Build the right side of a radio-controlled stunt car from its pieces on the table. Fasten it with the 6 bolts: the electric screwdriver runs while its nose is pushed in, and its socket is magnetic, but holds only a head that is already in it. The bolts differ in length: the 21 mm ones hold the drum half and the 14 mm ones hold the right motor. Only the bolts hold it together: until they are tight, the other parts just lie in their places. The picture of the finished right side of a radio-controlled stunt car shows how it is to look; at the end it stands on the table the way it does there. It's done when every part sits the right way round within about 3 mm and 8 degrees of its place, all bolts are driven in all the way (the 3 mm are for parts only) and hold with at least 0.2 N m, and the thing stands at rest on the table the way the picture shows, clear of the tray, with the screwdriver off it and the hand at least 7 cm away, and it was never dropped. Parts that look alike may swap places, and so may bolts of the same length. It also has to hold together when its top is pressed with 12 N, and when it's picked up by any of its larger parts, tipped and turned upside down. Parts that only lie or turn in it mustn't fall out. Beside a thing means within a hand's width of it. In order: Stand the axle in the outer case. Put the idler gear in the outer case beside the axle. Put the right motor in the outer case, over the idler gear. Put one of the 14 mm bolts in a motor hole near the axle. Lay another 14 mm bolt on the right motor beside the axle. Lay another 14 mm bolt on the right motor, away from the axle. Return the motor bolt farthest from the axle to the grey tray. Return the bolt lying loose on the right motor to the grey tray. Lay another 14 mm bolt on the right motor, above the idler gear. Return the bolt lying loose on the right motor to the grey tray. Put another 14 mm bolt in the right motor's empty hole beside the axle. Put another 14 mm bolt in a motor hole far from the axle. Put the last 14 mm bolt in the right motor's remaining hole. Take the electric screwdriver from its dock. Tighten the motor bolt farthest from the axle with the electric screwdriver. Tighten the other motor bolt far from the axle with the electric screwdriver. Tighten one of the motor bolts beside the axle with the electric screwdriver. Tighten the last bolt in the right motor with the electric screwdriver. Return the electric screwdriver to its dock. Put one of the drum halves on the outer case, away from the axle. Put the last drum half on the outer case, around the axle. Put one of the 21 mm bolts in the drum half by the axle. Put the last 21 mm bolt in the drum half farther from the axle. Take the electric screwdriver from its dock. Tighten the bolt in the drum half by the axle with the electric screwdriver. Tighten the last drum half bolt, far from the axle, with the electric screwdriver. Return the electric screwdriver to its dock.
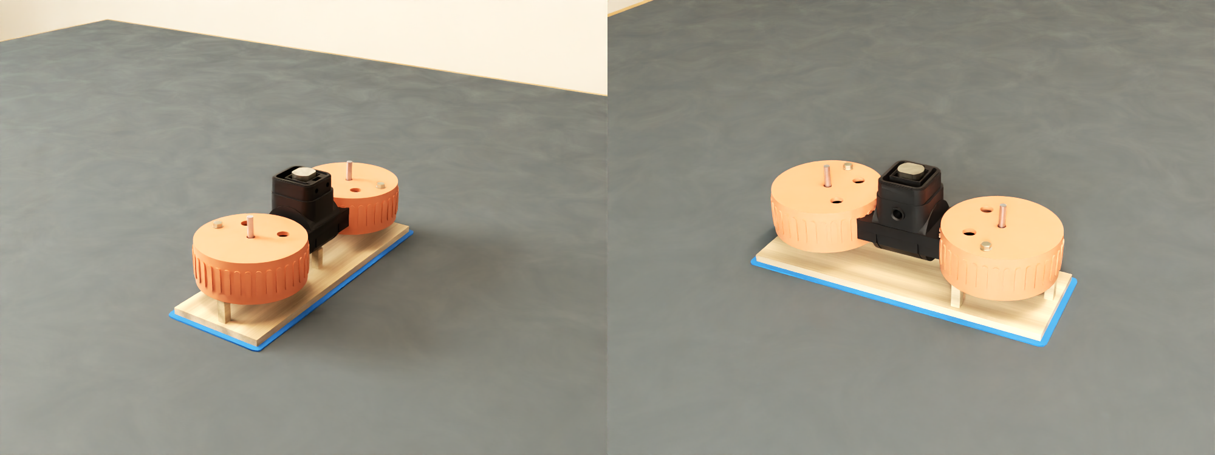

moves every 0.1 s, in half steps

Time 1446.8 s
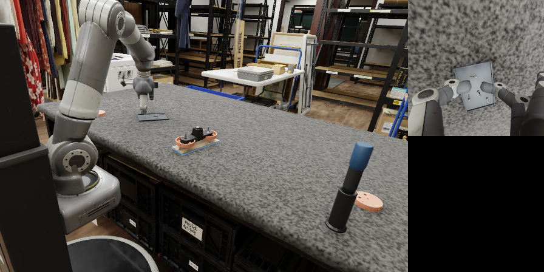C524 R432596544495599516483483597017t500479658i530625657m500519660r470622659e429499439

R501488503495460509500t500504498i500493506m500493497r500495504e541516513
R503492504492450510500t500506497i500493506m500491496r500494505
R505498507489444512500t500504499i500492506m500494498r500494504
R501500510489440512500t500499502i500498502m500504503r500500499
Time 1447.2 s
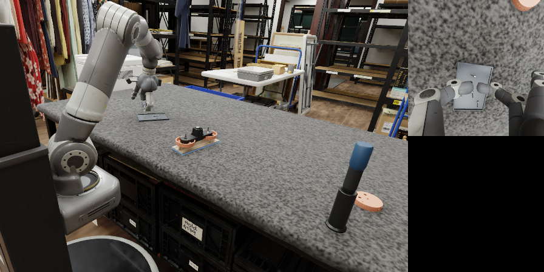C524 R432595545483598506450486585003t500484656i530617663m500511656r470613667e440504445

R500502509487440511500t500499502i500508494m500505504r500508493
R499502506486440508500r500512490
R500504509485440506500m500500501r500511491
R500502509484440505500
